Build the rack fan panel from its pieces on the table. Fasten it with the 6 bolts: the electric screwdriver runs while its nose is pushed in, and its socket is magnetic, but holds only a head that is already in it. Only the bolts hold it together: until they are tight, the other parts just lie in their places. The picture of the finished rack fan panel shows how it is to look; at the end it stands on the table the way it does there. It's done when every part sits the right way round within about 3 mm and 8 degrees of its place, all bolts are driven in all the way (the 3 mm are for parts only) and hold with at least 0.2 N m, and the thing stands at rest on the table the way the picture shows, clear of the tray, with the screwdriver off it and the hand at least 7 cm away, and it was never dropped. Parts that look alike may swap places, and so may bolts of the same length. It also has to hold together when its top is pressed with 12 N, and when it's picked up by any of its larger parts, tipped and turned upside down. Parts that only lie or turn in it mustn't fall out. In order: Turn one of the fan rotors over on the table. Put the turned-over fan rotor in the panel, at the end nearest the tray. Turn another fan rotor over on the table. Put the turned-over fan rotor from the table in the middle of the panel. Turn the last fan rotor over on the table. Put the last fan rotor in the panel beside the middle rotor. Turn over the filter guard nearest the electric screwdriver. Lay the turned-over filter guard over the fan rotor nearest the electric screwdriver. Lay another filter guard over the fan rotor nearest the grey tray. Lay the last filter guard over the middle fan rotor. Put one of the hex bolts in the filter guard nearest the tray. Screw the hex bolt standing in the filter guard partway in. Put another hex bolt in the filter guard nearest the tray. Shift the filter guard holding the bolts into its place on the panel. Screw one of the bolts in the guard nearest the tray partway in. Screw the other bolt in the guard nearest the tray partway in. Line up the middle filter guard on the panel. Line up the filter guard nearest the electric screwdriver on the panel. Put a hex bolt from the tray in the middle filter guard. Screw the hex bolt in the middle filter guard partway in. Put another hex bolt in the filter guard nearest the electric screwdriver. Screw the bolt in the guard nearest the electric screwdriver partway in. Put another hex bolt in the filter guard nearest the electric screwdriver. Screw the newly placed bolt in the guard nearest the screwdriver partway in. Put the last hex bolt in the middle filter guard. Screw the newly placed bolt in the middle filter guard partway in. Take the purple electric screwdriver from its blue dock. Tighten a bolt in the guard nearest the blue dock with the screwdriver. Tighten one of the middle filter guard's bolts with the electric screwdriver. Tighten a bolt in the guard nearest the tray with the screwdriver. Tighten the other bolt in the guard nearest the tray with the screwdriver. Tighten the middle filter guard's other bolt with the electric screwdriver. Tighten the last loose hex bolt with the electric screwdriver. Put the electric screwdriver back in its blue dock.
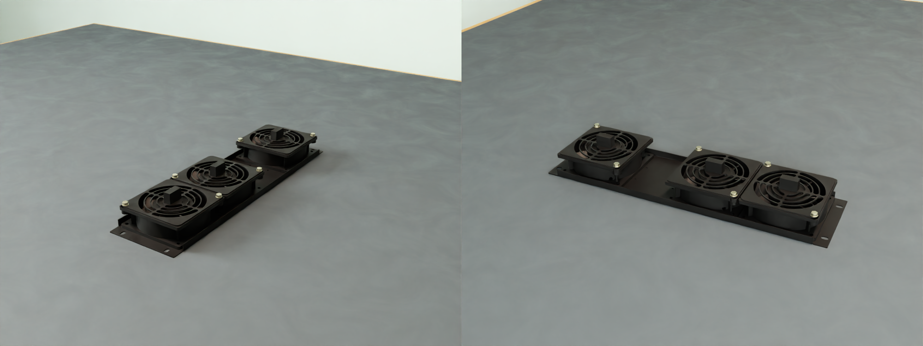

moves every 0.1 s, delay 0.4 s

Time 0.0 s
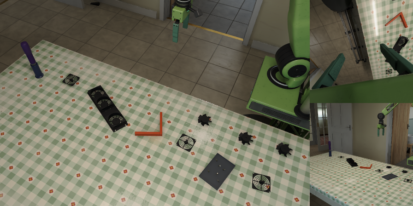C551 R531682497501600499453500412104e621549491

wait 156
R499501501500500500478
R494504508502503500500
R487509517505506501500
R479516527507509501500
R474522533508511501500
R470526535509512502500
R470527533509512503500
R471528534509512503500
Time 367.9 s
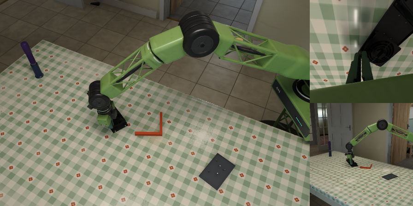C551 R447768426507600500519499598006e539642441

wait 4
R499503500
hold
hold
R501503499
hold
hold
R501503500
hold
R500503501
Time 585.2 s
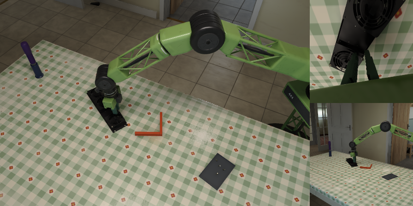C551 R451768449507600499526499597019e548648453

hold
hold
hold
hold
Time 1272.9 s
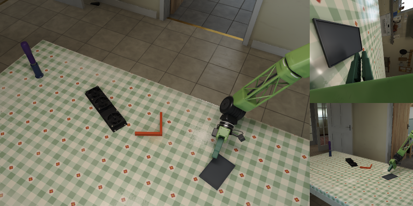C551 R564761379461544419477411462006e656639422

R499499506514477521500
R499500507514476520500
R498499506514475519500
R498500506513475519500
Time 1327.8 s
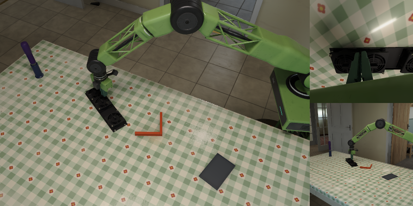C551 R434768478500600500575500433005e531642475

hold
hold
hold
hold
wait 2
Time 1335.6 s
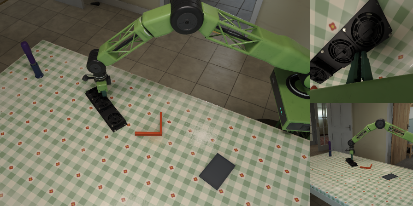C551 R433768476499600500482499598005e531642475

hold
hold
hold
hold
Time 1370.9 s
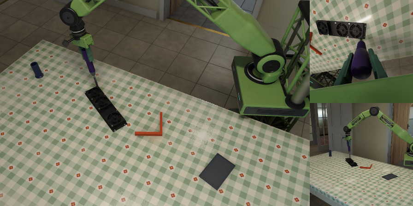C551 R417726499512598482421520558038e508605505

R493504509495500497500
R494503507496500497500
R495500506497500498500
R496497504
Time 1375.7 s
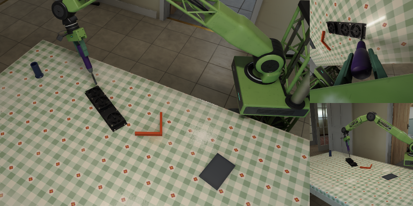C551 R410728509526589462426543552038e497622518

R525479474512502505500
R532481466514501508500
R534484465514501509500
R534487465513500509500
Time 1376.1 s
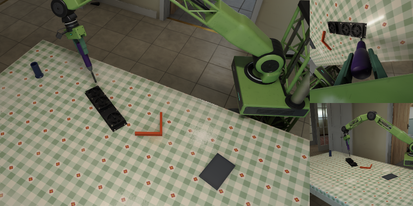C551 R411723509524591465426541554038e498619517

R532489465512499509500
R528493468509498509500
R523496472506498508500
R516499480504498505500
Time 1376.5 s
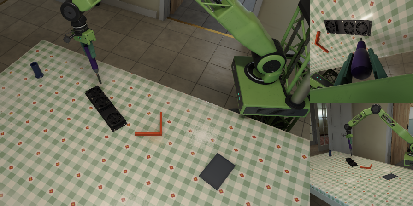C551 R425717494513598485424519562038e513598502

R510500487503499503500
R505500494
hold
hold
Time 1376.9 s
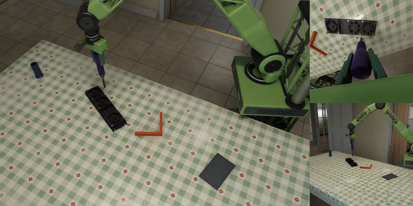C551 R436715481500600498421501561038e527585490

hold
R500499500
hold
hold
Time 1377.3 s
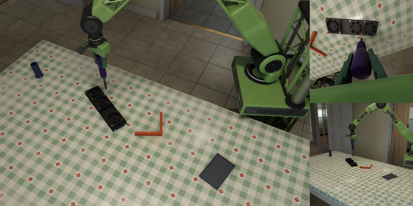C551 R438715479498600500421499561038e530583487

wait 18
R499500500
R496504498
R492509496
R491512496
R493513497
R496511498
R498507499
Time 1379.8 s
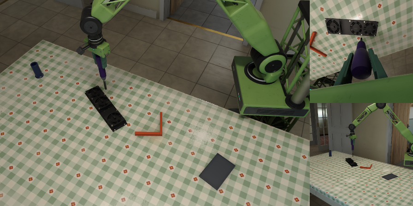C551 R437716478499600499421499561038e529584487

R499503500
hold
hold
hold
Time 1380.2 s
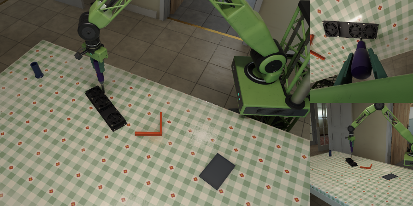C551 R434721477499600500421499561038e525587486

hold
R501499500
R502500499
R502501499
R501501499
R500501499
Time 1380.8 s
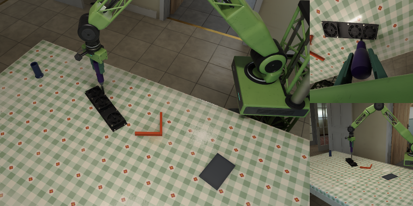C551 R434723477499600500421499561038e524588486

R500501500
R500501500
hold
R501500500
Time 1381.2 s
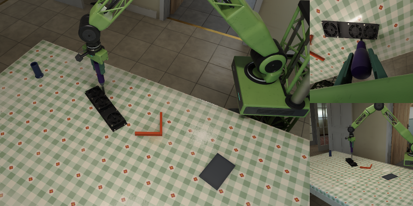C551 R434724477499600500421499561038e524588485

R501500500
R500500500
hold
R500501500
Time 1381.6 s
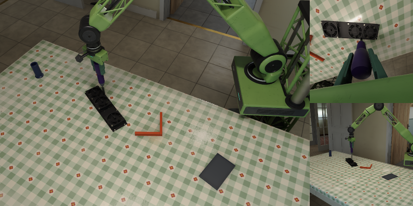C551 R434724477499600500421499561038e524589485

hold
R501502499
hold
R501502500
hold
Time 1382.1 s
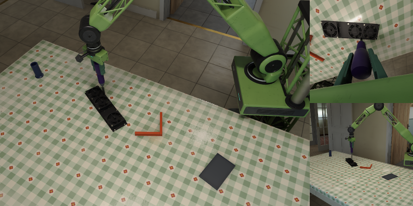C551 R434725477498600500421499561038e524588485

R501502500
hold
R501503500
R500503500
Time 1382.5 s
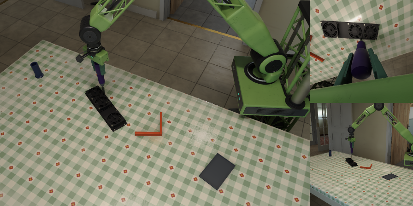C551 R434725477498600500421498561038e524588485

hold
R500503499
hold
hold
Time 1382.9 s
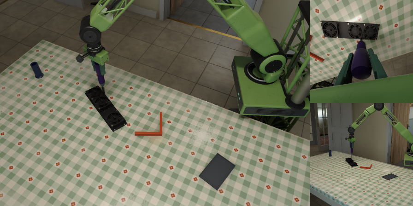C551 R434725477498600500421498561038e524588485

R500504500
hold
hold
R501503500
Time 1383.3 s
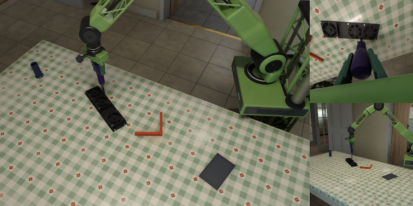C551 R434725477498600500421498561038e523589485

hold
hold
hold
hold
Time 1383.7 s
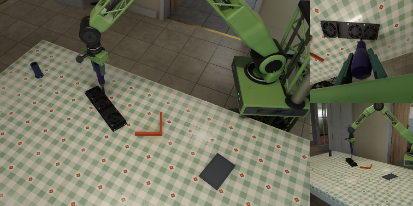C551 R434726477498600500421499561038e523589485

R500503499
hold
hold
hold
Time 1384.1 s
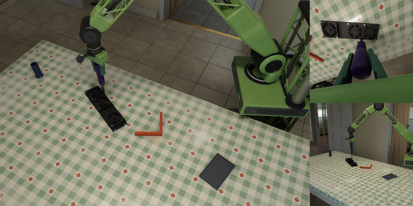C551 R434726477498600500421499561038e523589485

hold
hold
hold
hold
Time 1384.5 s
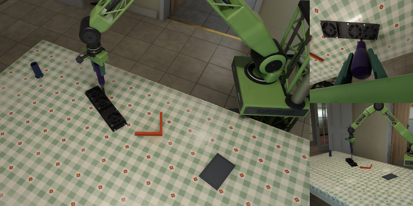C551 R434726477498600500421499561038e523589485

hold
hold
R500502500
R499500500
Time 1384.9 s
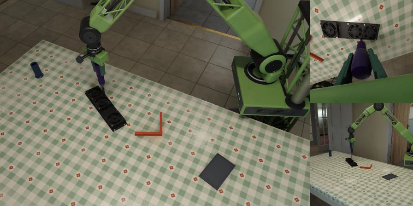C551 R434726477498600500421499561038e523589485

R498498501
R497498503498500499500
R495499506495500497500
R492499510493500496500
R490500513492500495500
R490500514492500495500
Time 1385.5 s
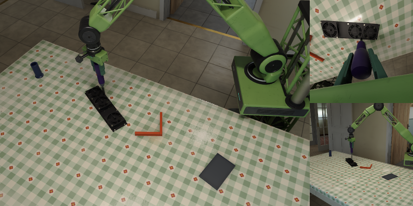C551 R434725477499600500421499561038e523589485

R489501514492500494500
R489502515493500495500
R489503515492500494500
R490504515491500494500
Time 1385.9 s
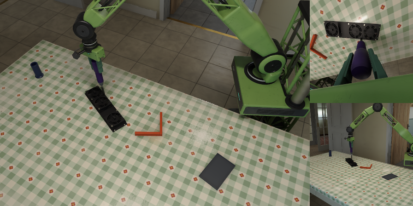C551 R431725480505599491421509560038e519593491

R490504514492500495500
R491504512493501495500
R492504510494501496500
R494503508494500496500
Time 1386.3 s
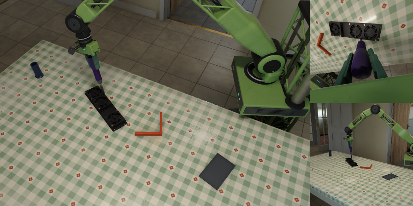C551 R427726486516596476423527557038e511601499

R496501506496500497500
R496498504498500499500
R498496502
hold
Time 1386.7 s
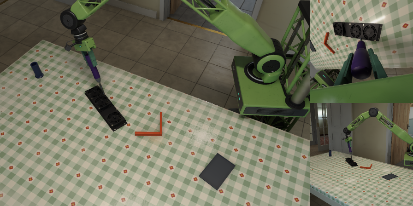C551 R423728492524591465426540554038e505609506

hold
R500498500
hold
hold
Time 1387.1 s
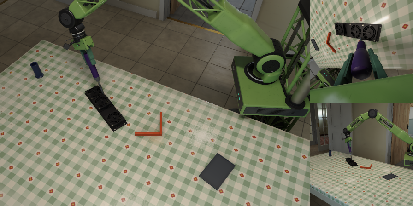C551 R421728494526589462427544552038e503612509

hold
hold
hold
hold
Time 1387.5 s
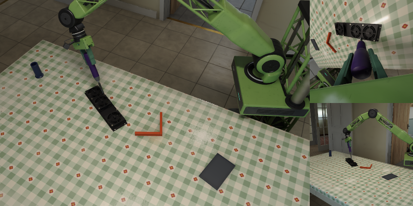C551 R421728494526589462427544552038e503612509

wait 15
R500494501501501500500
R500485502503501501500
R505478499509502504500
R514477493518504509500
R521479488522505513500
R522482488520505514500
R518488491516504512500
R512492492511502508500
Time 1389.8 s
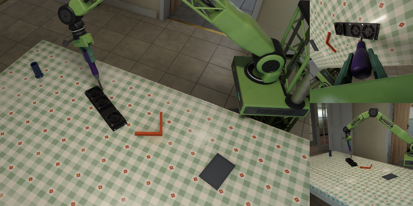C551 R422723494523592467427539556038e506607507

R507494494506501505500
hold
hold
R500499499500500500500
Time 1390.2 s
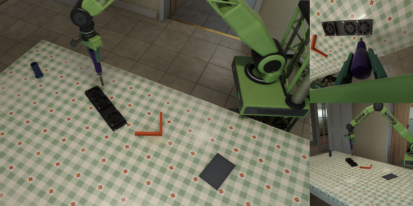C551 R430717489503600494427506568038e523589494

hold
hold
B495502503
B484508511
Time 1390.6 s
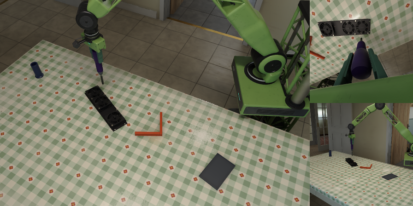C551 R432715488499600500427500569038e526586492

B469515521
B458519528
B456521530
B463519526
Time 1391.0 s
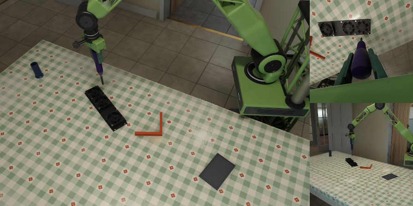C551 R432716487499600500427500568038e527586491

B475513518
B490506507
hold
hold
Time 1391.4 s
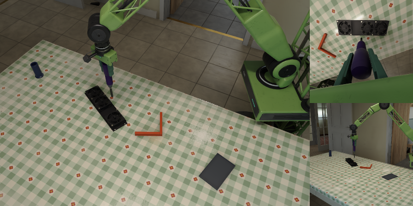C551 R449715462499600500422499563038e543586473

hold
hold
hold
hold
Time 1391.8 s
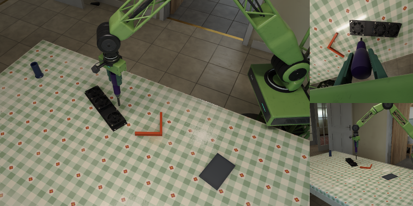C551 R456716451499600500420499560038e550586466

hold
hold
hold
hold
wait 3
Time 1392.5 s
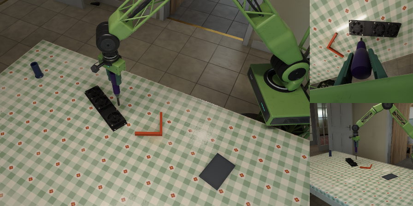C551 R456716452499600500420499560038e550586466

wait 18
R500499500
R496503499
R492509499
R491513498
R493512499
R496510499
R498508499
R499503499
R500500500
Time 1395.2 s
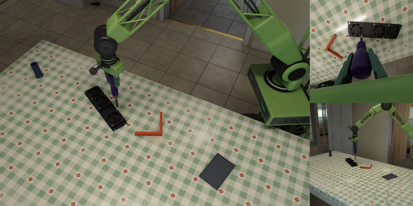C551 R454718451499600500420500560038e546589465

hold
hold
hold
hold
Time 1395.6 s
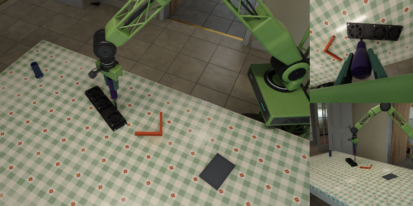C551 R452723451499600500420499560038e544591465

R500499500
R501500501
R501501501
hold
R500500500
R500501499
hold
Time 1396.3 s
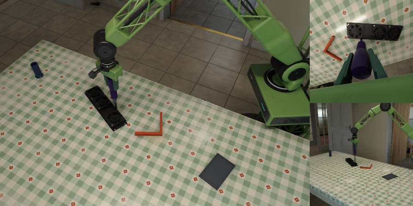C551 R453723451499600500420499560038e544591465

hold
R500502500
R500502500
hold
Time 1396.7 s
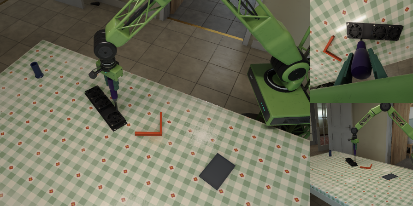C551 R453724451499600500420499560038e544591465

R501502500
R501502500
R500502501
hold
